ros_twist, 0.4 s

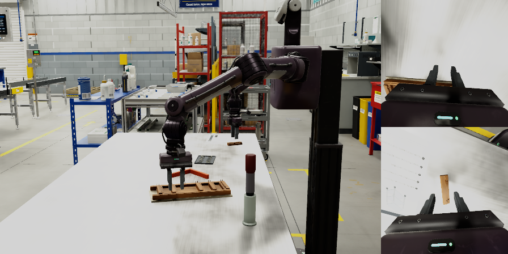R 289 -576 813, 0 0 -100, -38 93 0, 46. L 520 482 856, 0 0 -100, 97 26 0, 31. Base. Camera 347 1858 1336, 8 -98 -19, -100 -8 -1

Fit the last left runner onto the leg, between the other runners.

right_twist: {linear: {x: -0.001, y: 0.001, z: -0.011}, angular: {x: 0.00, y: 0.00, z: 0.00}}
right_gripper: {position: 0.046}
left_twist: {linear: {x: 0.000, y: 0.000, z: 0.000}, angular: {x: 0.00, y: 0.00, z: 0.00}}
left_gripper: {position: 0.031}
cmd_vel: {linear: {x: 0.000, y: 0.000}, angular: {z: 0.000}}
